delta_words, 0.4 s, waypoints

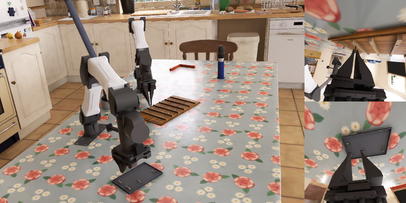R -131 574 847, 3 100 -4, 73 1 69, 30. L -54 588 1409, 11 71 -70, 99 1 16, 6. Camera 1389, -3 38 92, 100 7 0

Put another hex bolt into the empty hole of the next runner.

R left 8 down 16 near 10 tipaway 0 L right 0 tipaway 0 close 2
